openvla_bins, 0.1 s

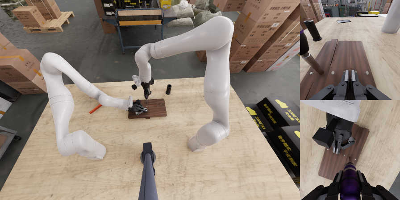R -28 -56 809, 1 56 83, -42 -75 51, 33. L -47 79 878, 82 26 50, 7 83 -55, 6. Camera 814, 0 -56 -83

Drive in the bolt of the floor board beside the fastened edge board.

128 128 128 128 128 128 69 128 128 128 128 128 128 23
